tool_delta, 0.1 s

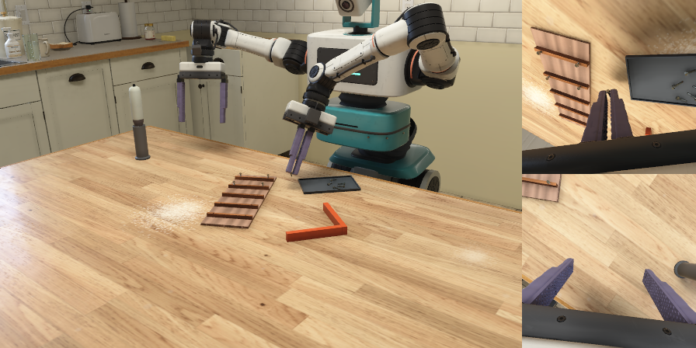R -191 387 1516, -5 97 -23, -97 0 23, 117. L 66 462 1254, -35 84 -42, 92 39 2, 6. Base. Camera 1275, -1 35 94, 100 3 0

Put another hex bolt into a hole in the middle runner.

R500500500 L496491505500495469499 B500500500
